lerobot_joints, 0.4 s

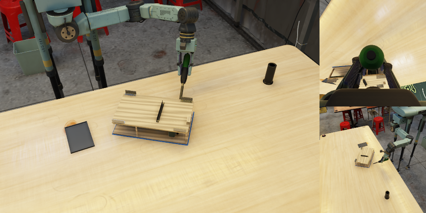R joints -97 91 74 78 77 90 53, 616 466 858, 33 -17 -93, 58 81 6, 30. Torso joints 559. Base. Camera 1669 -11 1713, -69 23 -68, 34 94 -3
{"j1.pos": -96.6, "j2.pos": 90.8, "j3.pos": 74.3, "j4.pos": 77.9, "j5.pos": 77.1, "j6.pos": 90.2, "j7.pos": 53.1, "grip.pos": 25, "t1.pos": 559.4, "forward.pos": 0.0, "left.pos": 0.0, "turn_left.pos": 0.0}

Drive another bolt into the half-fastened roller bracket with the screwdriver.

{"j1.pos": -96.9, "j2.pos": 90.7, "j3.pos": 74.5, "j4.pos": 78.3, "j5.pos": 77.2, "j6.pos": 90.0, "j7.pos": 52.6, "grip.pos": 1, "t1.pos": 559.5, "forward.pos": 0.0, "left.pos": 0.0, "turn_left.pos": 0.0}
